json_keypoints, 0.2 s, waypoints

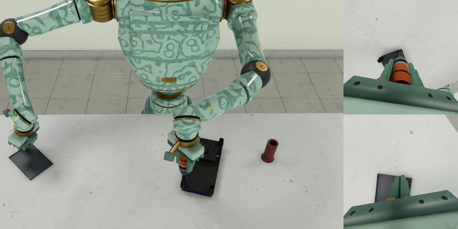R 373 -555 779, -13 -32 -94, -92 39 0, 3. L 556 45 913, 0 0 -100, -75 -66 0, 37. Base. Camera 1160 -12 1772, -69 2 -72, 1 100 1
{"right": {"points": [388.7, -516.6, 891.3, 383.7, -559.0, 778.6, 362.9, -550.3, 778.5]}, "left": {"points": [556.4, 44.8, 1032.7, 535.0, 26.2, 912.7, 577.8, 63.6, 912.7]}, "base": [0.0, 0.0, 0.000]}

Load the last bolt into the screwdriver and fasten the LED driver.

{"right": {"points": [388.9, -517.6, 895.7, 382.4, -559.6, 783.0, 363.9, -551.9, 783.0]}, "left": {"points": [556.9, 44.7, 1029.2, 549.3, 38.2, 909.2, 564.4, 51.3, 909.2]}}
